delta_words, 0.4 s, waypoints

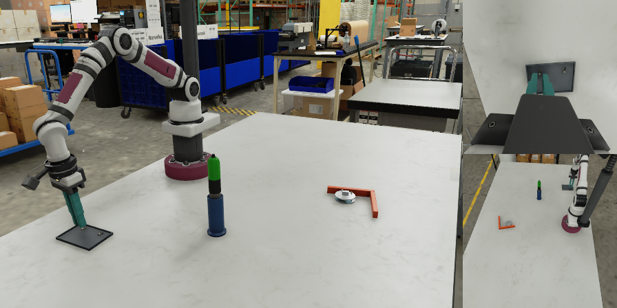R -393 471 811, 6 99 8, 80 0 -59, 10. Camera 504, -1 35 94, 100 3 0

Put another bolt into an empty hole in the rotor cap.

R left 1 down 18 near 1 tipaway 0
